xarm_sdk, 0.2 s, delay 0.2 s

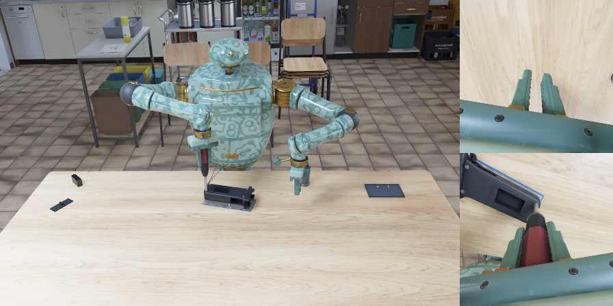R 425 -94 199, -2 -2 -100, 45 -89 1, 30. L 473 279 94, 0 0 -100, -96 27 0, 16. Base. Camera 1936 128 1078, -87 -7 -48, -6 100 -4
right.set_servo_cartesian([424.8, -93.9, 198.8, 179.6, 1.2, 26.5])
right.set_gripper_position(228)
left.set_servo_cartesian([472.8, 278.6, 93.8, 180.0, -0.1, -105.4])
left.set_gripper_position(121)
base.move(0.0, 0.0, 0.0)

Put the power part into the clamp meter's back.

right.set_servo_cartesian([424.3, -92.9, 204.8, 180.2, 1.5, 26.5])
right.set_gripper_position(0)
left.set_servo_cartesian([472.2, 278.7, 94.1, 180.0, -0.1, -105.4])
base.move(0.1, -0.1, 0.0)
